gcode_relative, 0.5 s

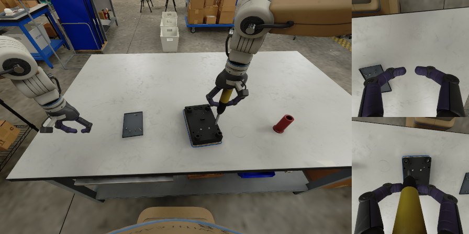R 467 -164 199, 0 2 -100, -9 100 2, 23, tips 0 -22 130, 0 18 130. L 412 373 107, -1 0 -100, 0 100 0, 17, tips 0 17 130, 0 -16 130. Base. Head 0 50. Camera 104 2 574, 64 0 -77, 0 -100 0

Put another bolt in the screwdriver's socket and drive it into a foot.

T1 G91 G1 X-0.8 Y0.0 Z0.3 A0.0 B0.0 C0.0 S8.3
T2 G91 G1 X-0.7 Y0.0 Z0.3 A0.0 B0.0 C0.0 S17.0
M100 (base) -24.7 17.3 -13.5
